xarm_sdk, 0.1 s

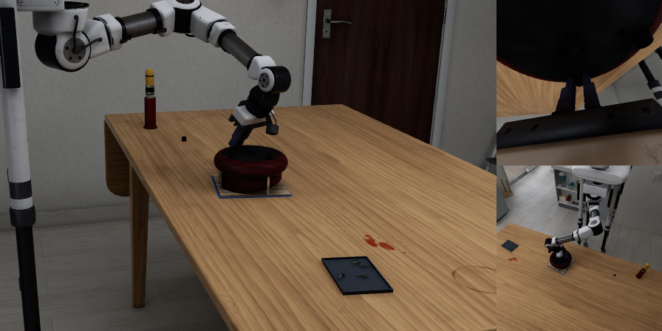R 671 -67 867, -26 49 -83, -89 -47 0, 14. Base. Camera 101 -1758 1347, 32 90 -29, 94 -33 3
arm.set_servo_cartesian([671.1, -67.1, 866.9, -179.7, 33.8, -62.1])
arm.set_gripper_position(107)
base.move(0.0, 0.0, 0.0)

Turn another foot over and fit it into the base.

arm.set_gripper_position(223)
base.move(0.0, -0.2, 0.0)
